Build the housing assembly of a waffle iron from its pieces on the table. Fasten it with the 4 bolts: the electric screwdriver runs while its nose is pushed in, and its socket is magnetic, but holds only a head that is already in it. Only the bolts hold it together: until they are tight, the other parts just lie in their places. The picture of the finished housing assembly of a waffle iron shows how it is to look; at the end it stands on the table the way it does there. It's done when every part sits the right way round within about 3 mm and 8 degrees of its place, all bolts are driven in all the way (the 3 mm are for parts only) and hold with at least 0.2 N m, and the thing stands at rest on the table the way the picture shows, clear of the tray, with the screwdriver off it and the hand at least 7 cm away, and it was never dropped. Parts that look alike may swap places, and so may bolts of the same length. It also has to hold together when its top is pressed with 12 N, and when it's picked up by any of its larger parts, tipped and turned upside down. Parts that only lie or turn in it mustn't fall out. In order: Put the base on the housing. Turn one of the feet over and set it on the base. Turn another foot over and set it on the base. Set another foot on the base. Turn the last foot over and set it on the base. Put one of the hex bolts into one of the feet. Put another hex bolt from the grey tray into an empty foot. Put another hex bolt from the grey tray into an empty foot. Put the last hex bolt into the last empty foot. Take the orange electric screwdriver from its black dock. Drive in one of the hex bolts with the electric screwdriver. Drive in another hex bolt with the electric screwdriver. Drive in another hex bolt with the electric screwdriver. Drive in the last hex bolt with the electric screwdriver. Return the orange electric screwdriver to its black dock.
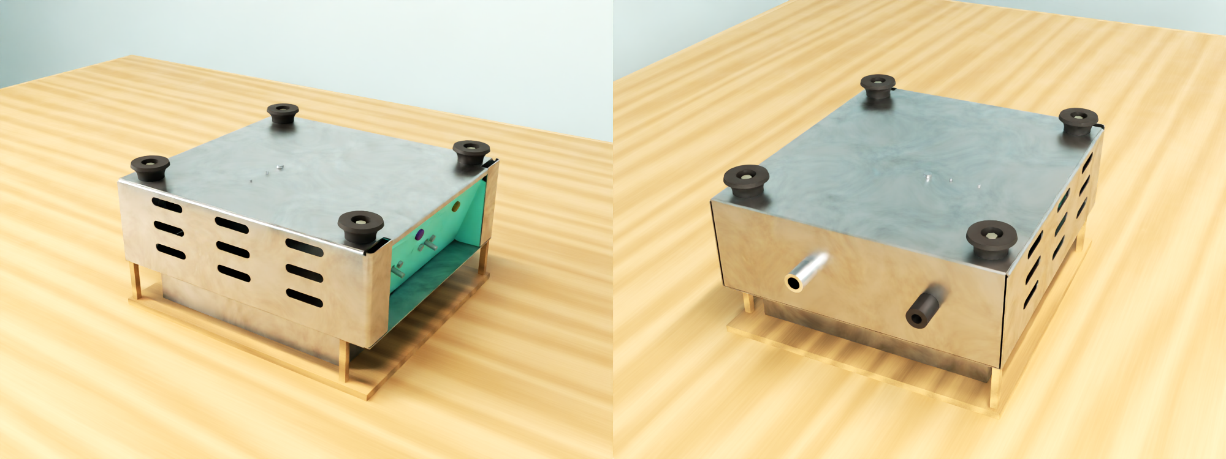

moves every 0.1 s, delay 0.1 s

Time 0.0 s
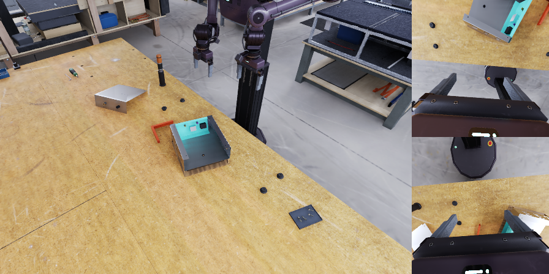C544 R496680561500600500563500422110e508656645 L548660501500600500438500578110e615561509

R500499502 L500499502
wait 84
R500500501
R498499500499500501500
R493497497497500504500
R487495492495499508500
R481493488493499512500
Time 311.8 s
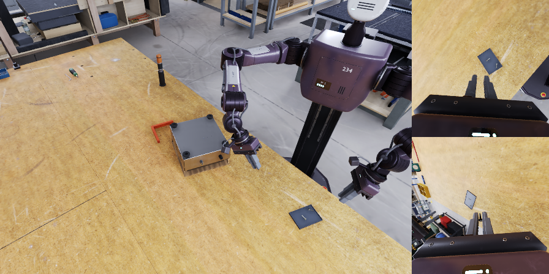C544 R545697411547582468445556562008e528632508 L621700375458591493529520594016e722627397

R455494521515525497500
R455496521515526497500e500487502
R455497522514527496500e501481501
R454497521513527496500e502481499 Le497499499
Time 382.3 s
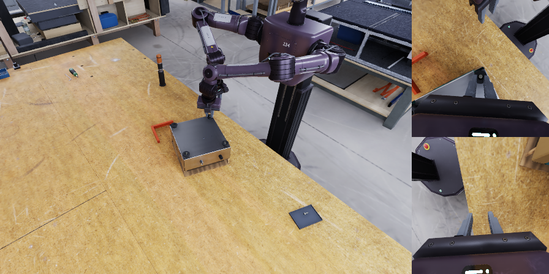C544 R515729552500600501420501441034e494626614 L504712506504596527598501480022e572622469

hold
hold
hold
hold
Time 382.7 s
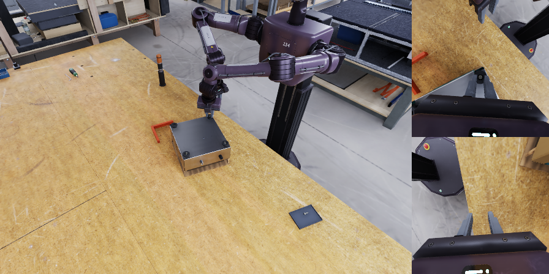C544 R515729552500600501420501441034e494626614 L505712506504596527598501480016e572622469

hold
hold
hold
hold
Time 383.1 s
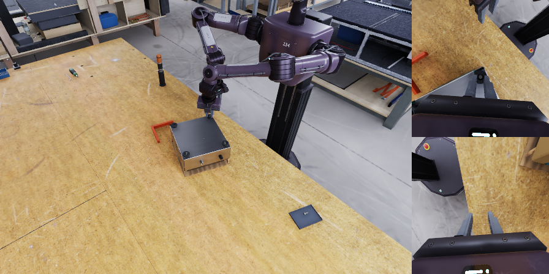C544 R515729552500600501420501441034e494626614 L505712506504596527598501480016e572622469

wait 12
L502498500
L501495500
L501490500500497500500
L502486500499494500500
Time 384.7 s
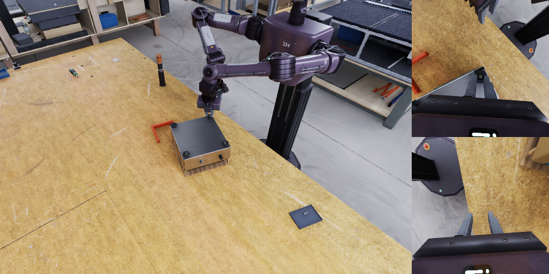C544 R515729552500600501420501441034e494626614 L504711506504596527598501481016e572621469

L502482501498488500500
L501480502498482499500
L500483503498476499500e505495495
L499488505498472499500
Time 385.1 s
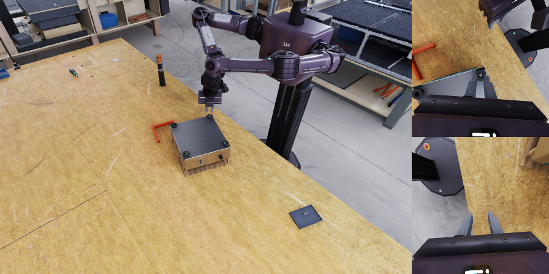C544 R515729552500600501420501441034e494626614 L504703507499597525600500503016e574619466

L499495505499470500500
L499504505499469500500
L500510504500472500500
L500513503500476500500
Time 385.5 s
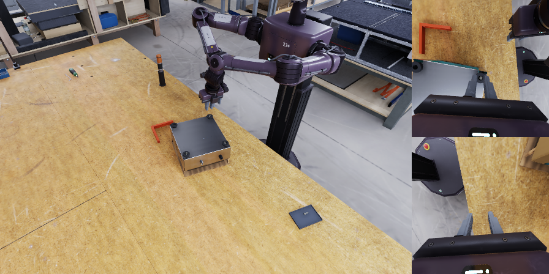C544 R515729552500600501420501441034e494627614 L503703509488597520586500552016e577623462

L500512502500482501500
L500509502501488501500
L500506500501493500500
hold
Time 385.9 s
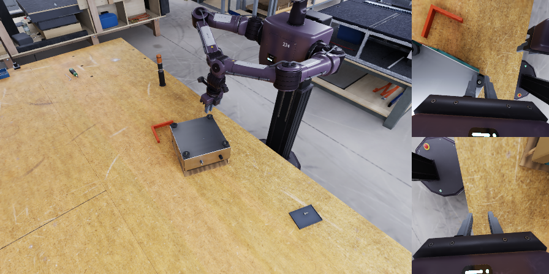C544 R515729552500600501420501441034e494627614 L502708510484597518573500569016e577627461

hold
hold
L502499500
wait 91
R502498499500499499500 L502497500
R504498498499498497500 L503494499500500501500
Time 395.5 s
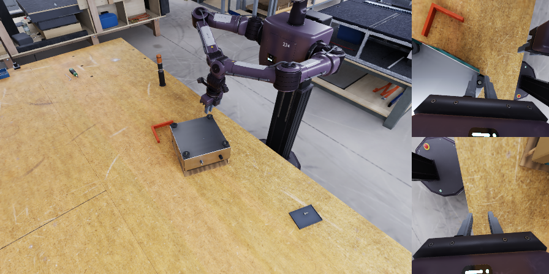C544 R515729552501600501420501440034e494627614 L502708510484597518573500568016e577627461

R505496497498497494500 L505489494499500502500
R507494496497496491500 L508484489
R509493494496495490500 L513480481499499502500e515487485
R510492493496493488500 L517478474498499504500
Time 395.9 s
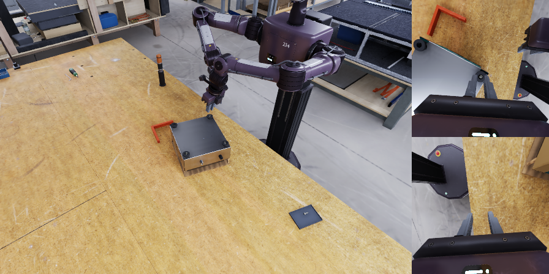C544 R518727551514599497424508435034e495627618 L505701505481597516572503569016e582623456

R511491491495493487500 L521480467498499504500
R511490491495494487500 L523485463499499504500
R511490491495494487500 L524488462499499504500
R511490491494493488500 L526489461498499503500
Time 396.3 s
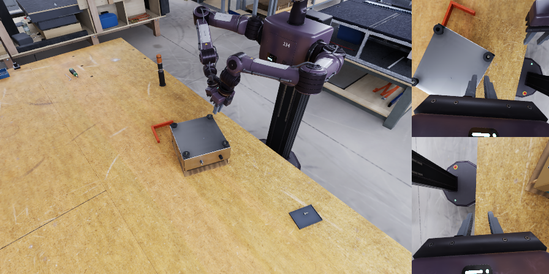C544 R522723546534594492434517427034e495627620 L515694489474596513571509570016e597620444

R511489492494493488500 L526491460498499503500e538497481
R512488492494494487500 L526494460499499503500
R511488491493494488500 L527497460499499503500
R510488491493494488500 L527499460499499503500
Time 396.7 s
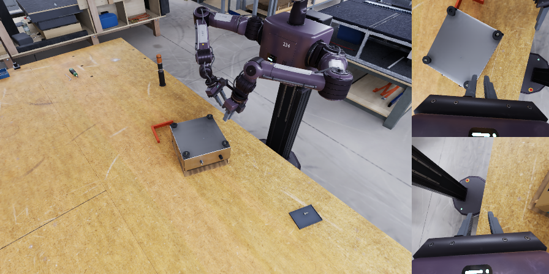C544 R527718543552585487446521419034e496628621 L526691471469595511569514571016e616620436

R510488491493495487500 L527502461498500503500e541504491
R510489492492495488500e498501495 L527504461498500503500
R510489493492495488500 L525505462498499504500
R510490493492495488500 L523508463498498504500
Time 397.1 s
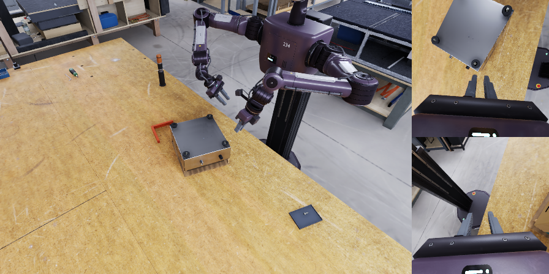C544 R531713539568571483457520412034e495629619 L537693453464593508568520571016e635622432

R508492494492496489500 L520511467498499504500
R506492495493497491500 L516510471498499504500
R505494497495498494500 L512508480499499503500
R504496498497499496500 L508507488499499502500
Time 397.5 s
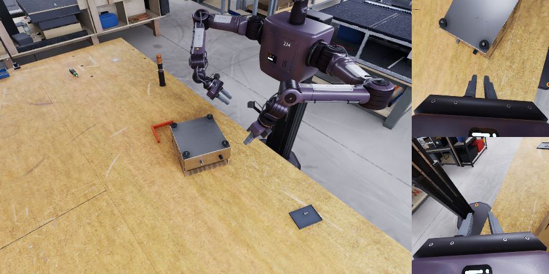C544 R533710536578560480464517408034e495631618 L544697441459591505565525571016e645626432

L504504495
hold
hold
hold
L501499500
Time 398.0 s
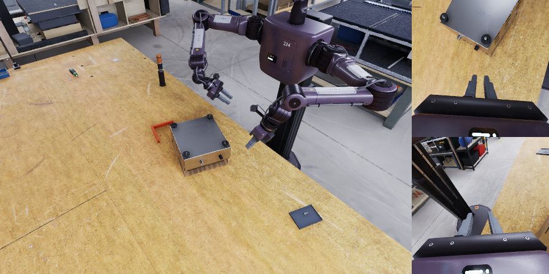C544 R534710536579558480465516408034e494631618 L545699439458591504565526572016e649627433

hold
hold
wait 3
B500502502
B501510510
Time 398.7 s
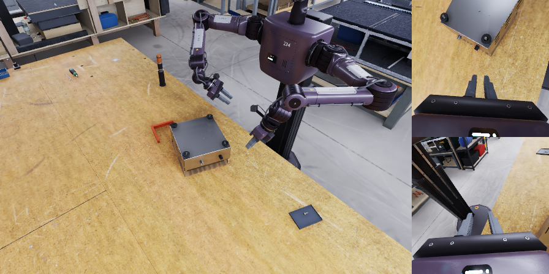C544 R534710536579558480465516408034e495631617 L545699438458591504565526572016e649627433

B503523522
R503499497500499500500 B504537535
B504547545
B504552550
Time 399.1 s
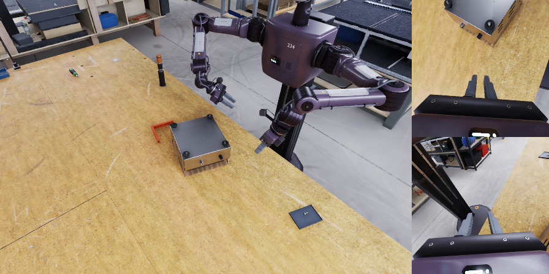C544 R542710520581557486473516405034e498631592 L562699424458591501559526577016e670627425

B505552549
B504546544
B503536535
B502523523
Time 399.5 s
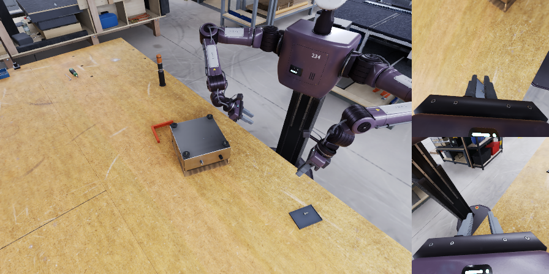C544 R563710490582558499487516402034e507631559 L597699398458591495547526585016e700627416

B501510511
B503508510
B508519522
B514534538
